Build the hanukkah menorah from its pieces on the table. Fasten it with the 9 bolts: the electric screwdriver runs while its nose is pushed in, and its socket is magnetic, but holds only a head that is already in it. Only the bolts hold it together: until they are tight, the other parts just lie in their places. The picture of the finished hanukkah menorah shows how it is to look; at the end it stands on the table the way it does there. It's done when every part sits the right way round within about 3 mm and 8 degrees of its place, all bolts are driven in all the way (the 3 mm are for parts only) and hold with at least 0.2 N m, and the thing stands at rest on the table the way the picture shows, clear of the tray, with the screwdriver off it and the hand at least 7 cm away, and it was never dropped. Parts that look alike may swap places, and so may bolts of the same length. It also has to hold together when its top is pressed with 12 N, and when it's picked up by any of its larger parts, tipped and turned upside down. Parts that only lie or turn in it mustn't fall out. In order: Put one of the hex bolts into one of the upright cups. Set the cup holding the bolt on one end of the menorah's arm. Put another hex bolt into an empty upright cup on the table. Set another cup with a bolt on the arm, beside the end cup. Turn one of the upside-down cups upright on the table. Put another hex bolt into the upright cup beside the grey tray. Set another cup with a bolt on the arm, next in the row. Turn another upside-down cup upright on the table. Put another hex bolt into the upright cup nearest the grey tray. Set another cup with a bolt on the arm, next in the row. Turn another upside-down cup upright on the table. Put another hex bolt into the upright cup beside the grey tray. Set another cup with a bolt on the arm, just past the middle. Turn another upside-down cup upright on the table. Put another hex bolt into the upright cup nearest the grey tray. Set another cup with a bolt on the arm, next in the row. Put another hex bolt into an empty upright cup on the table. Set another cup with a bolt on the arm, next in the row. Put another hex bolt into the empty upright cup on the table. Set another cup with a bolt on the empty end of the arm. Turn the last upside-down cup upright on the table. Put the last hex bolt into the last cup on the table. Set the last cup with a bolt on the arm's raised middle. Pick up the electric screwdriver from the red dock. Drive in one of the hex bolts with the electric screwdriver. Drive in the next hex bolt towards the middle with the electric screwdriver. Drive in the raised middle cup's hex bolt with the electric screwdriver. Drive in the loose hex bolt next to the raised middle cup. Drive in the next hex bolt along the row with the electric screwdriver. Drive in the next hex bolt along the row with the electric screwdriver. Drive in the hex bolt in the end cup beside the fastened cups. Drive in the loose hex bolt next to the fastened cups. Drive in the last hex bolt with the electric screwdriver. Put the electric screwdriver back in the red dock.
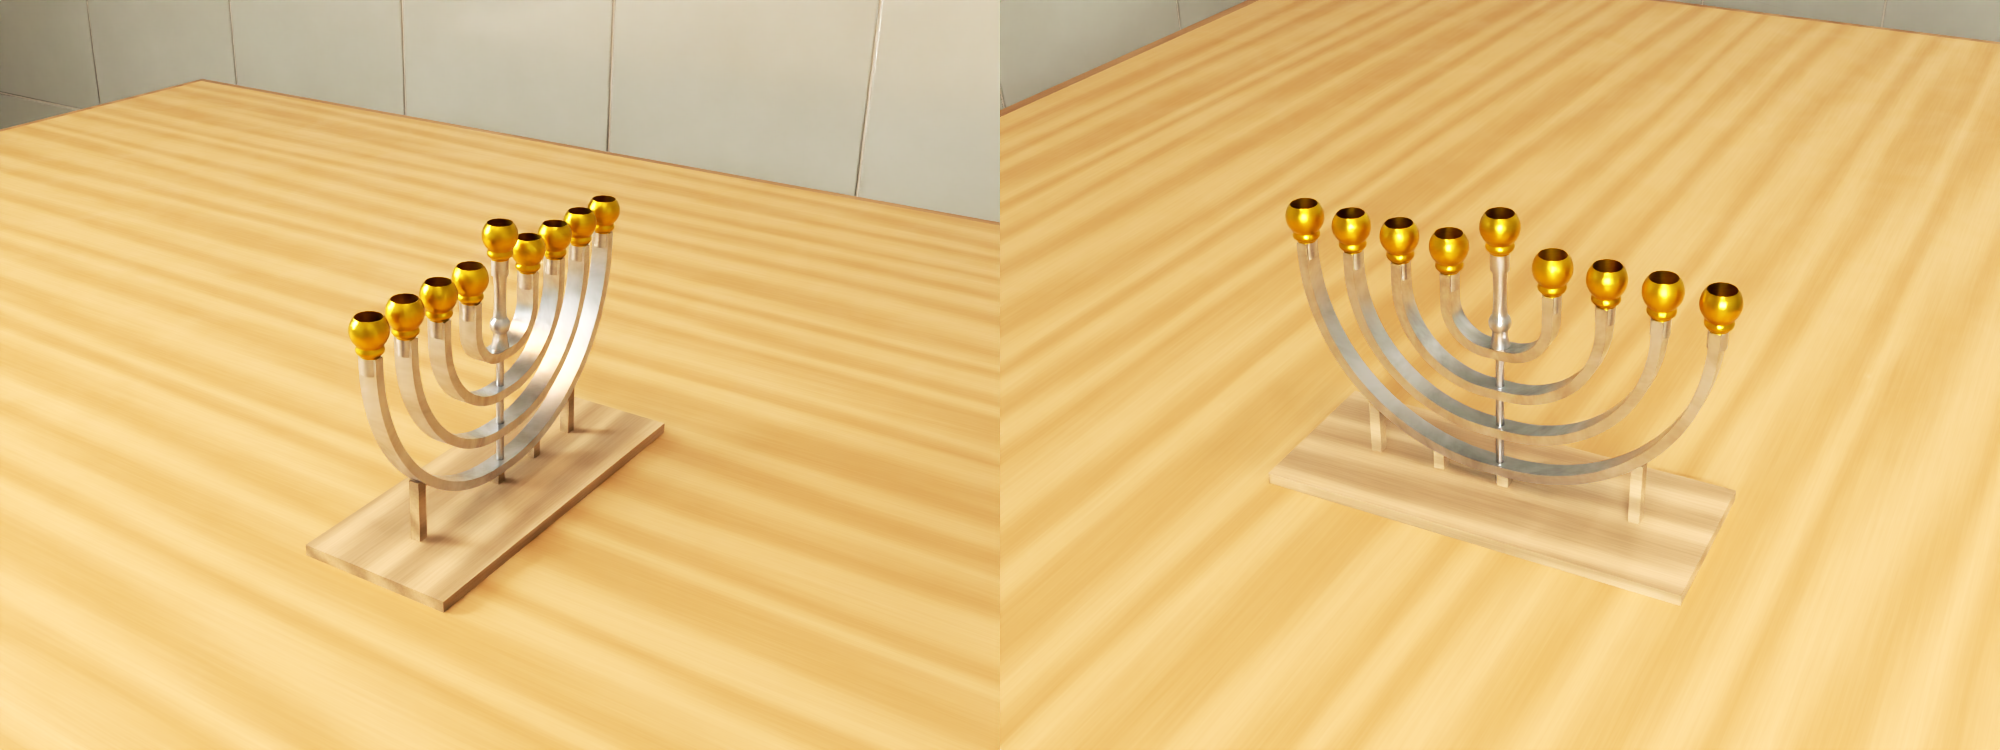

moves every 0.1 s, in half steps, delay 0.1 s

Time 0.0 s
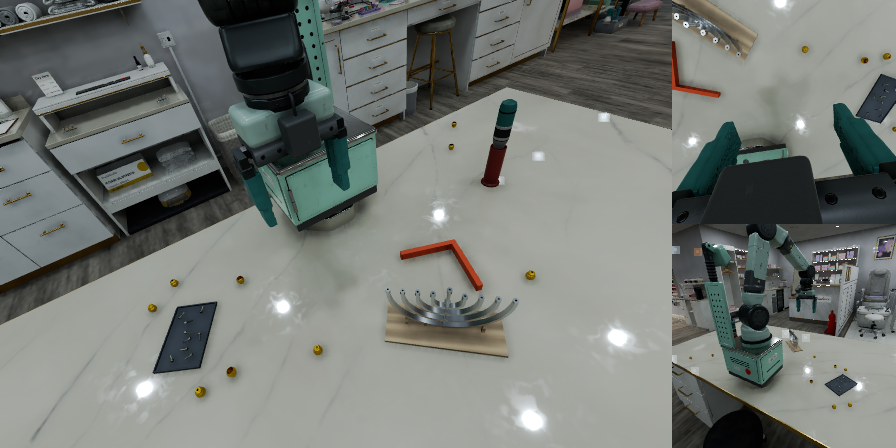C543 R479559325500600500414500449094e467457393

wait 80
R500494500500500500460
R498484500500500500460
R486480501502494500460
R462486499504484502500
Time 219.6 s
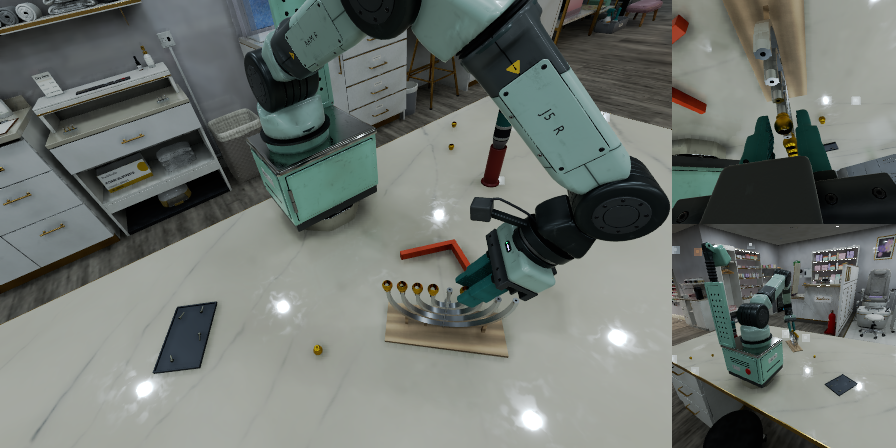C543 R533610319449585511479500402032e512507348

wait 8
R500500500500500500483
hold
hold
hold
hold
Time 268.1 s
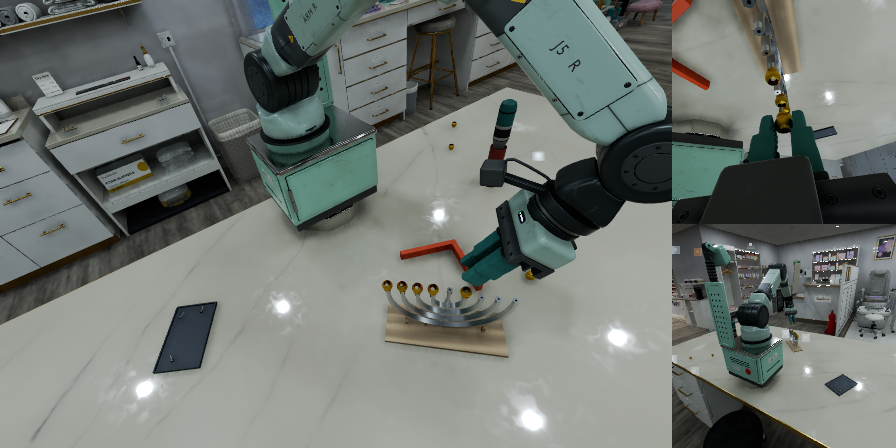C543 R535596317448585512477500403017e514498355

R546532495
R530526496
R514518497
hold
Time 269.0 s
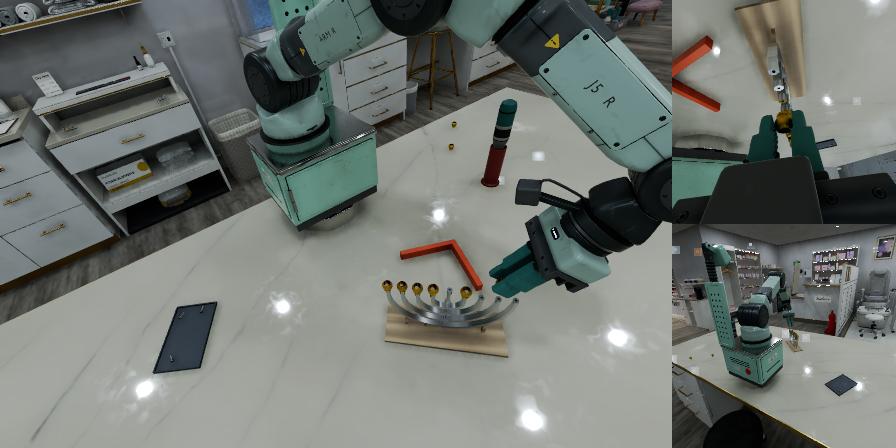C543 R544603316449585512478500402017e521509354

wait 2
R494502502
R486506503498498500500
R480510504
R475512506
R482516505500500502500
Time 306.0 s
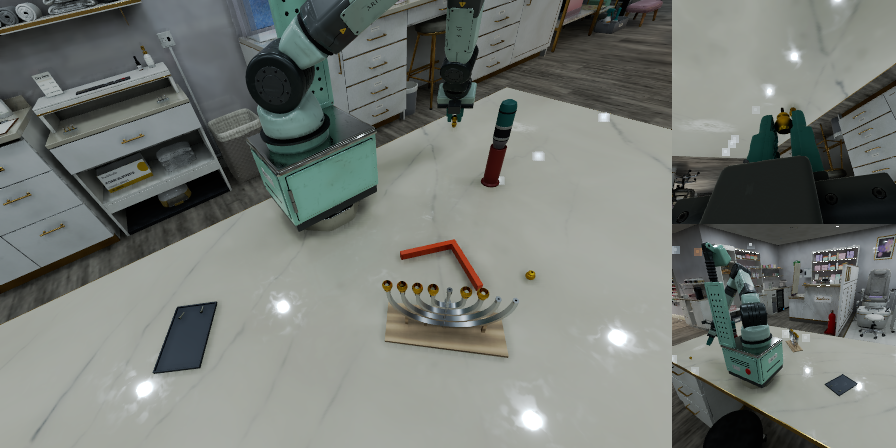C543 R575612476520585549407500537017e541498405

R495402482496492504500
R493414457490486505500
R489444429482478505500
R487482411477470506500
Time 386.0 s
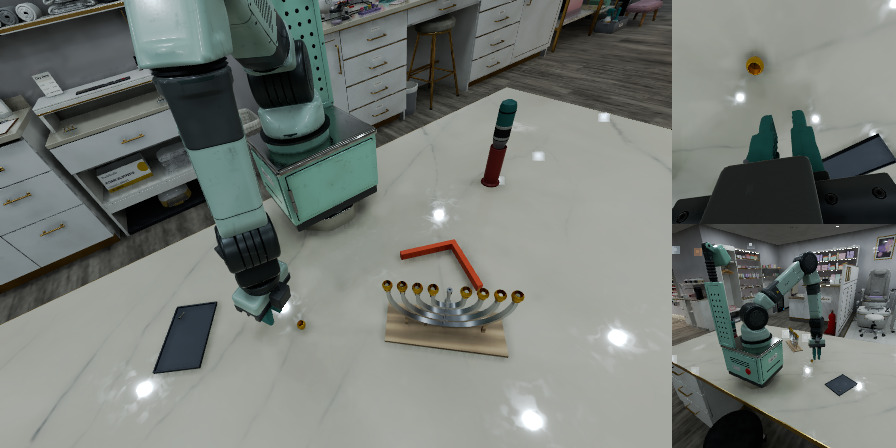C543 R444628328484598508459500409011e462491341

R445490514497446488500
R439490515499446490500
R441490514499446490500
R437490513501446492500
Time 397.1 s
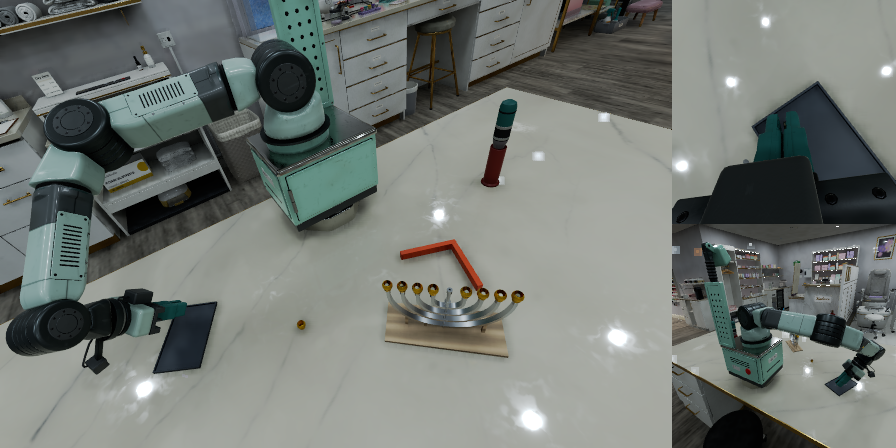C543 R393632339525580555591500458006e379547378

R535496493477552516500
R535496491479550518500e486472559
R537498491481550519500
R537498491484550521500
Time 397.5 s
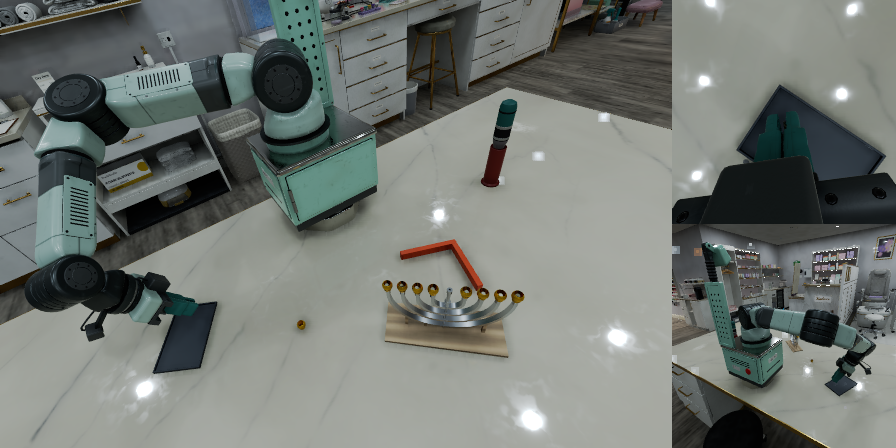C543 R400632337530591529569500428006e374541392

R539498493486552521500
R541498493488554521500e503460512
R539498493491554519500
R541498491495554520500
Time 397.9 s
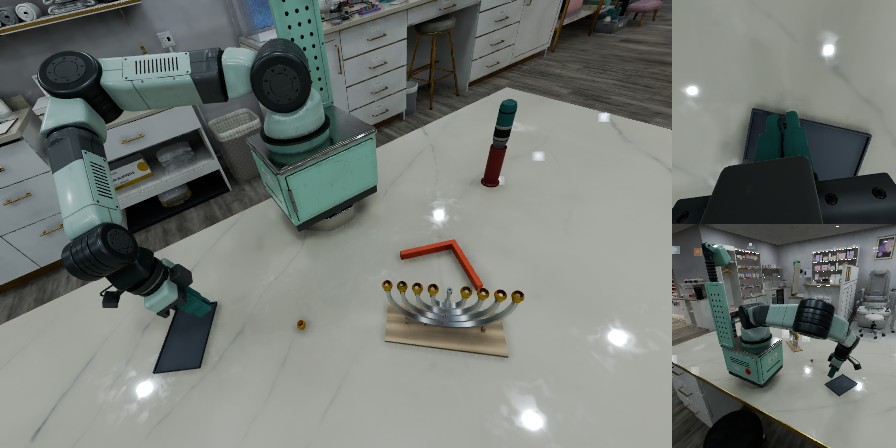C543 R409631336523597509538500408006e374532397

R541498491497554518500e514462467
R541498489499554516500
R541500489501556516500e520478451
R541500487503558516500
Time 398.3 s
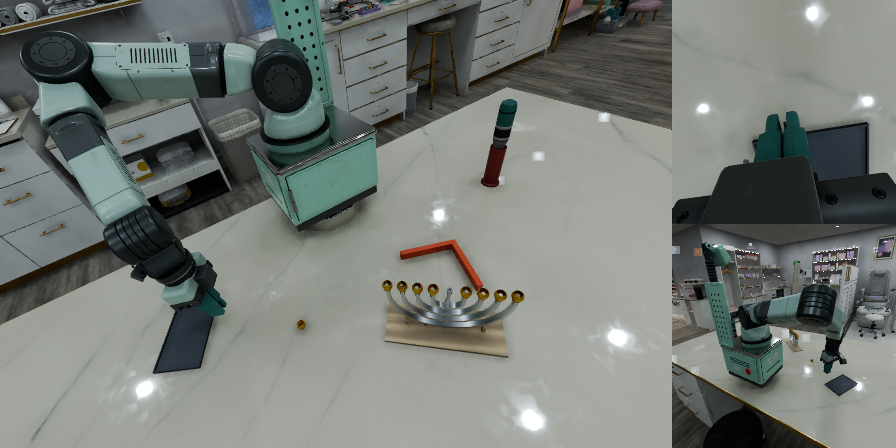C543 R417631334511599499500499400006e377524391

R539500489505556516500e522492442
R539498489505556516500
R539498487507554515500
R539498487509554513500e531504436
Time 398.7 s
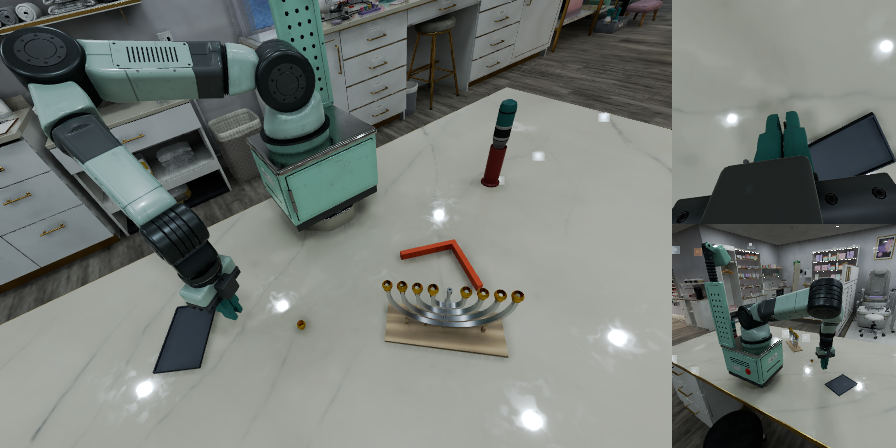C543 R426631331499600500460499408006e382522379

R541500487509554513500
R543500489511556513500e535514436
R539500489515556513500
R539498489517554511500
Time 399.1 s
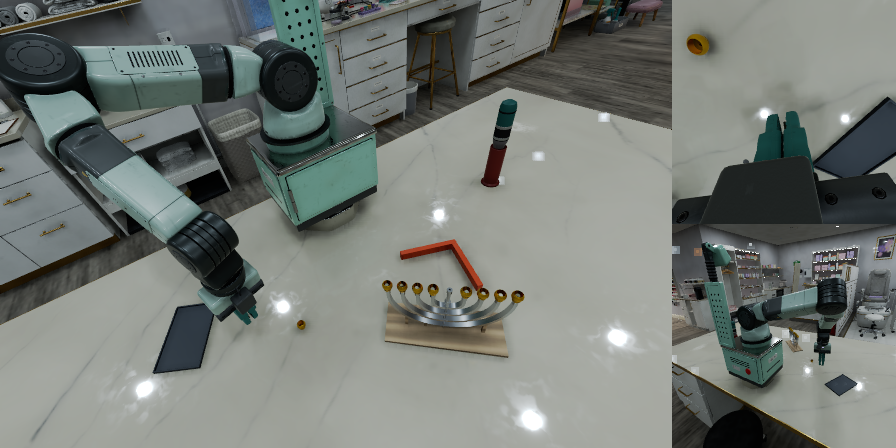C543 R434631328491599509427499431006e389523365

R537498489517554509500e534516450
R537498487519554509500
R537500487521552508500e529526458
R535500487522550506500
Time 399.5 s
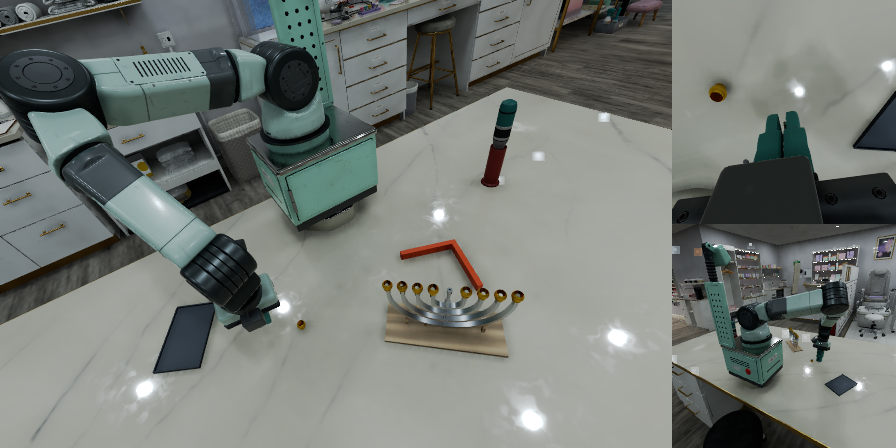C543 R442630326490596526406500465006e397526354

R535500489524552504500
R535500489524552502500e516536477
R535502491524552498500
R531504490524548496500
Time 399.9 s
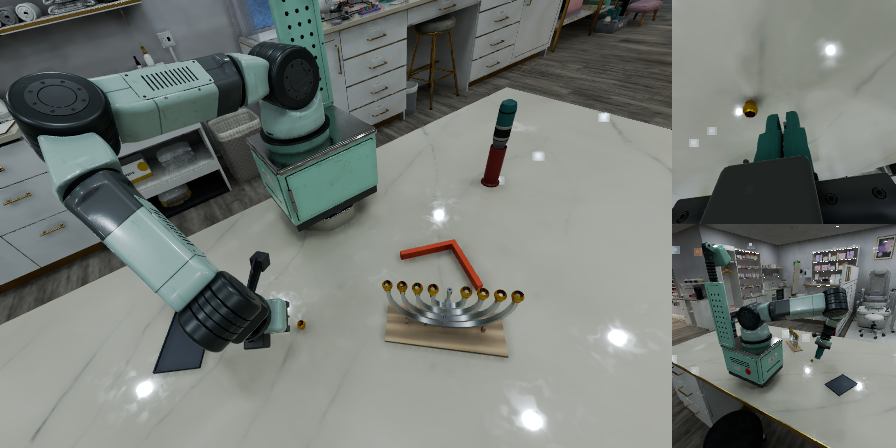C543 R450630323501590544400499503006e402533347

R531506490523546494500
R525512492518536495500
R514516495510520497500
R506512498504510498500e496520502
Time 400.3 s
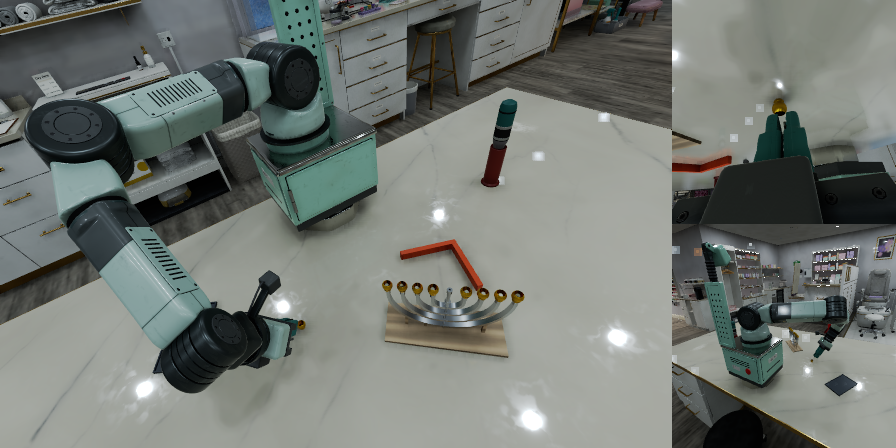C543 R456631321520582554406500534006e403540345

hold
hold
hold
hold
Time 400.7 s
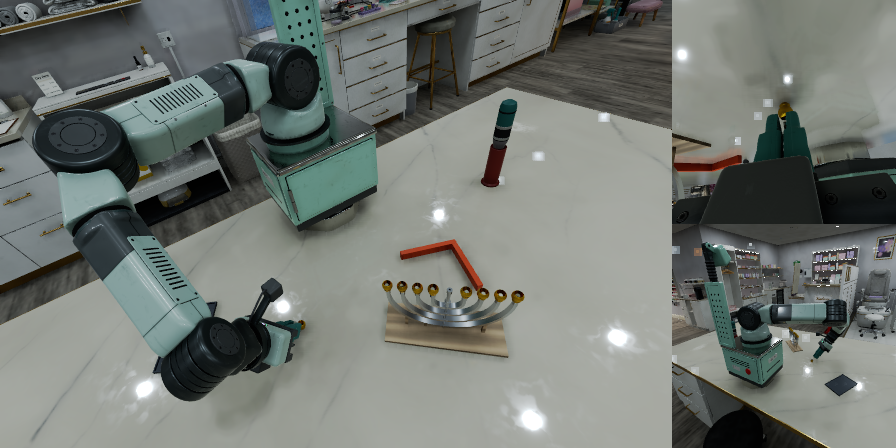C543 R457633321523580555408500539006e403543345

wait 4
R500502502
R503504512
R506506521
R505510516498500500500
R503516508
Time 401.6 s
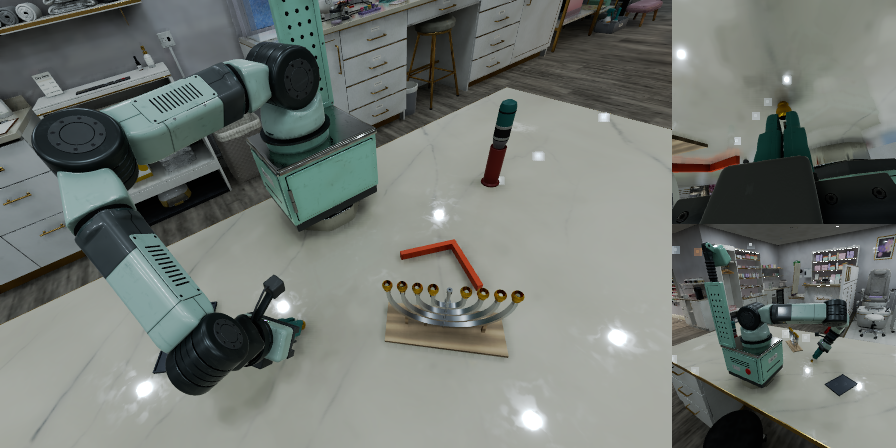C543 R458634324523580555408500538006e402543346

R502518504
R502516502
R500508500
hold
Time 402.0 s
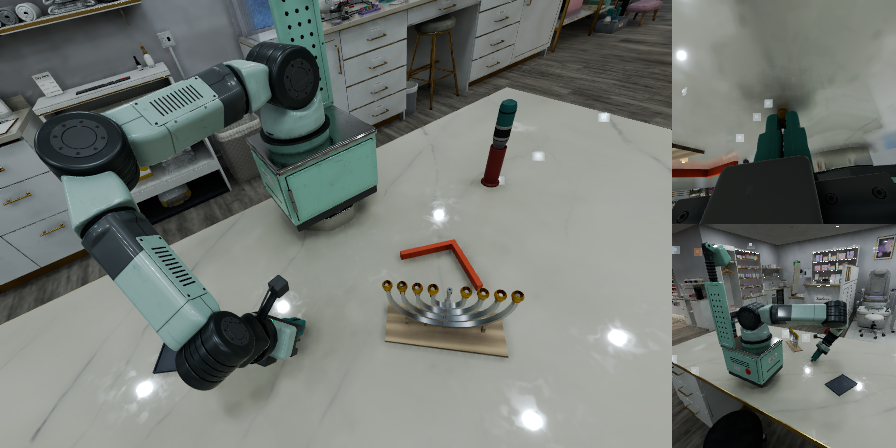C543 R458637325523581554408500538006e402544346

hold
hold
hold
hold
hold
R500500500500500500520
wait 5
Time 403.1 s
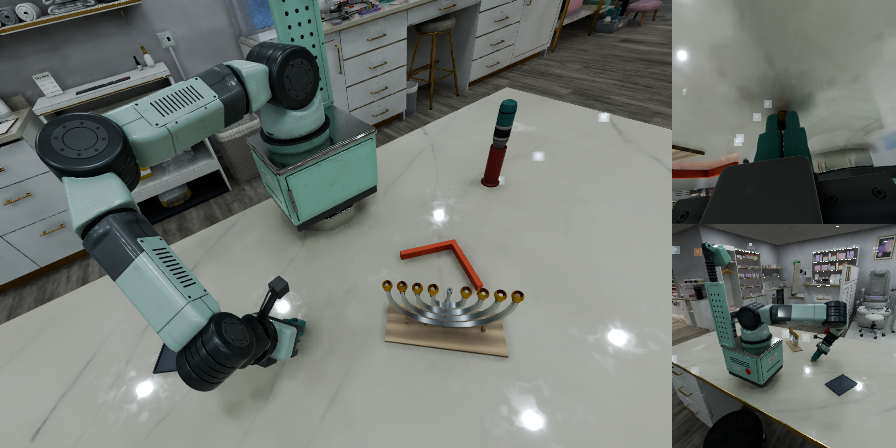C543 R458637325523581554408500538006e402544346

hold
hold
R502502502
R503506508
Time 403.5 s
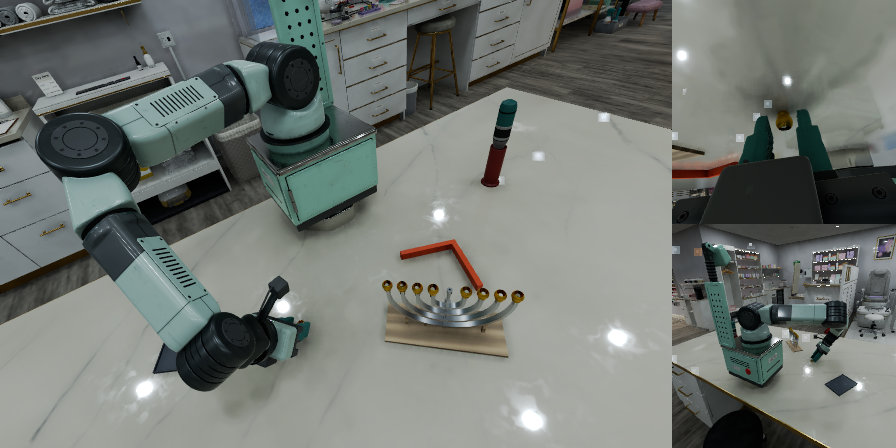C543 R458637325523581554408500538026e402544346

R505510512
R505510512
R505508510500500500488
hold
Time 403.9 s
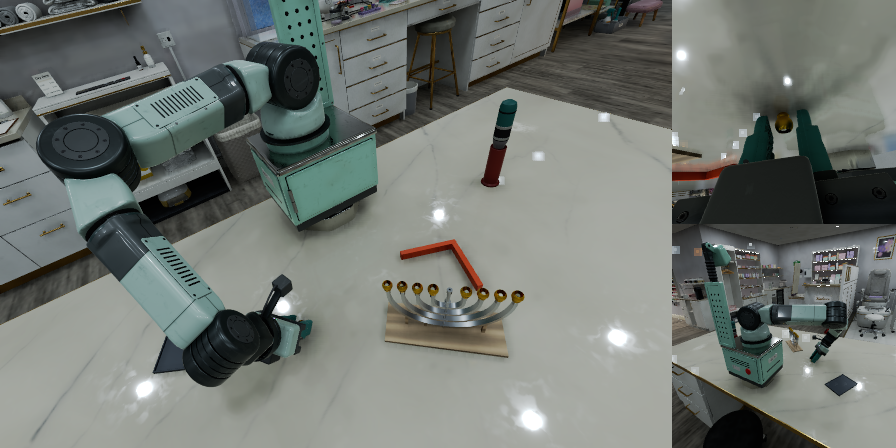C543 R459639327523581554408500538026e402545346

hold
hold
hold
hold
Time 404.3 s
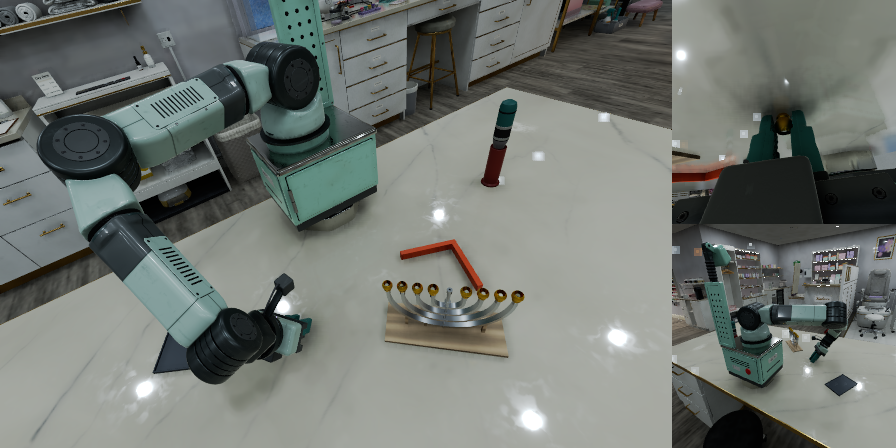C543 R459639327523581554408500538017e402545346

R500498500
R500494500
R500488500
R500484500
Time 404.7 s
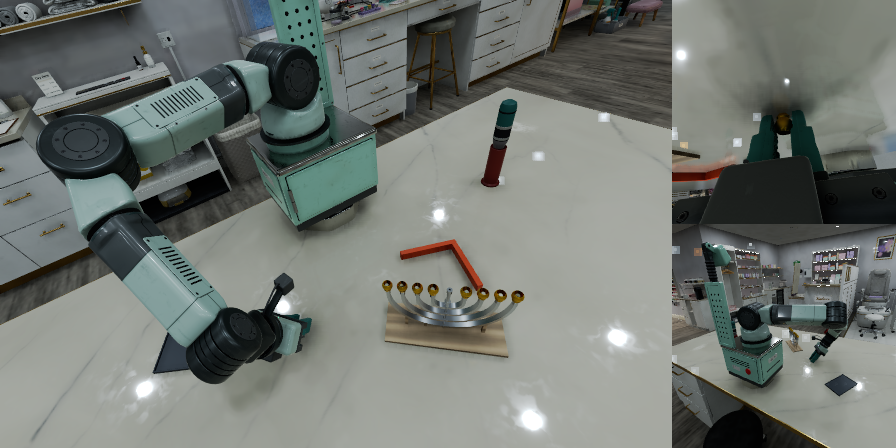C543 R459638327523581554408500538017e402544346

R500484500
hold
hold
hold
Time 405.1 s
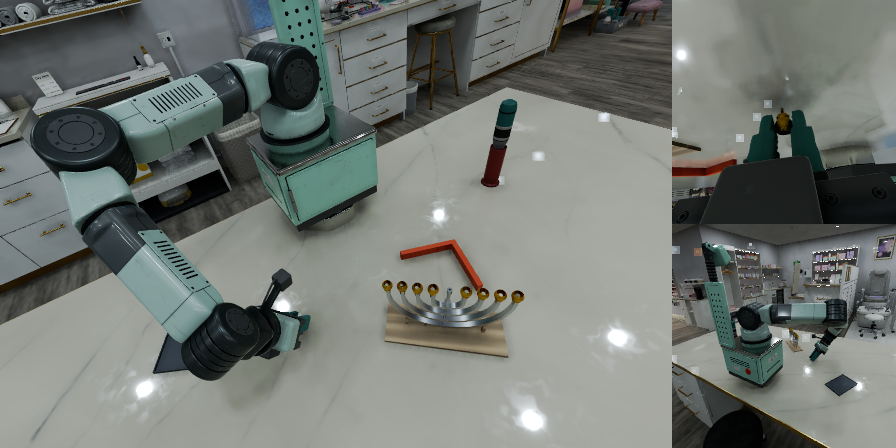C543 R459636327523581554408500538017e402542346

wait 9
R500492500
R502480500500502500500
R514460499500510500500
R530440498500520500500
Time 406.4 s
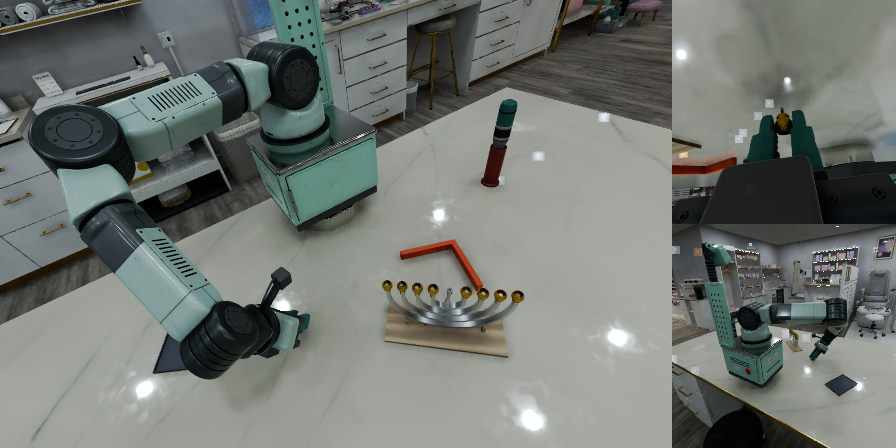C543 R460634328523581554408500539017e402541347

R546426495500528500500e493456514
R563422493500538500500
R573422491500544500500
R575428494500548498500
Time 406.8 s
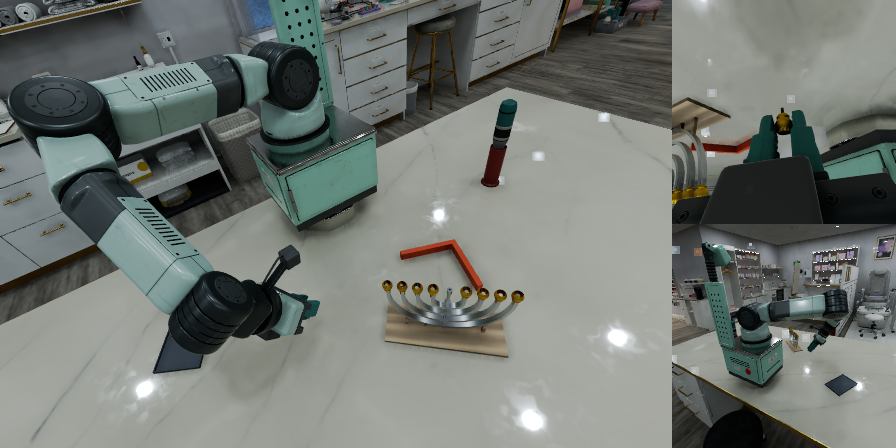C543 R469620327533581548417500556017e401531349

R579434494500550498500e503450514
R585436494502554498500
R589442493500554498500
R585452490500554498500e530438504
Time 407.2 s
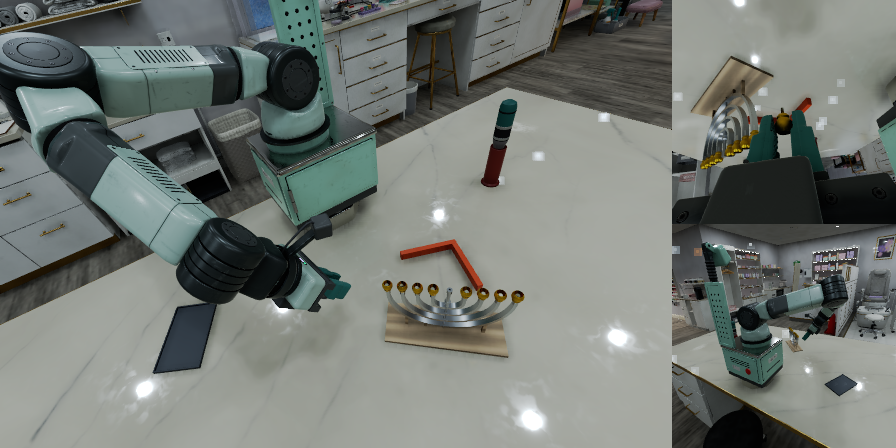C543 R486605325548581534443500582017e402519352

R587464490500556500500
R591474493500558500500
R589488493500556500500
R587498492500554498500
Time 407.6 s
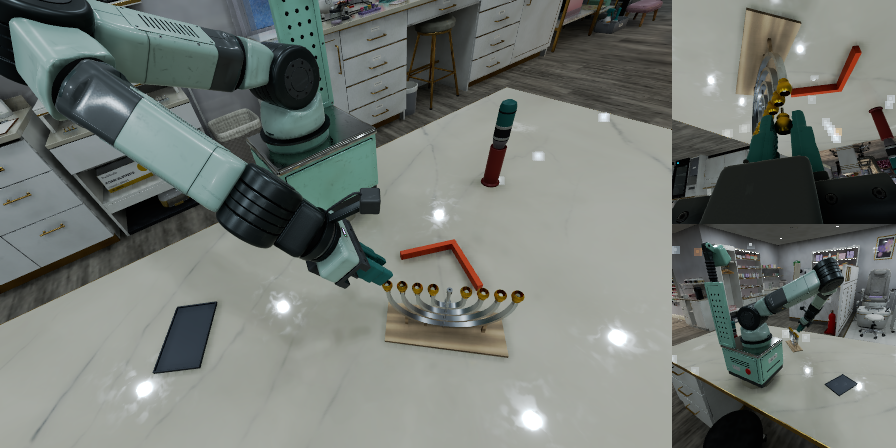C543 R504597323557581512479500598017e412504351

R575506492498548498500
R561512494498540500500
R540514495498526500500
R526516496498516500500
